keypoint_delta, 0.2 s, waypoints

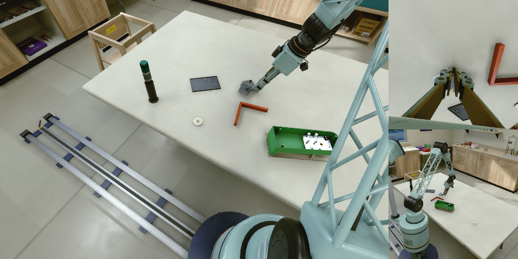R 314 633 667, -33 94 13, -51 -6 -86, 6. Base. Head 2 57. Camera 664, 0 84 55, 100 0 0

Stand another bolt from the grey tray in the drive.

R498502501502500503498500496 B500500500
